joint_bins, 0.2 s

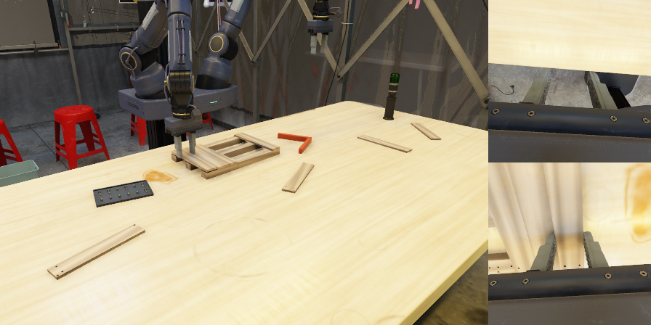R joints -24 57 -48 100 33 35 -35, 474 -255 41, 0 0 -100, 3 -100 0, 38. L joints 23 11 -3 86 -18 75 -22, 402 449 302, 0 0 -100, 0 -100 0, 52. Torso joints 515. Base. Camera 1442 -798 477, -71 58 -40, 63 78 0

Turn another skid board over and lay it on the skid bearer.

128 128 128 128 128 128 128 110 128 128 128 128 128 128 128 119 128 128 128 128
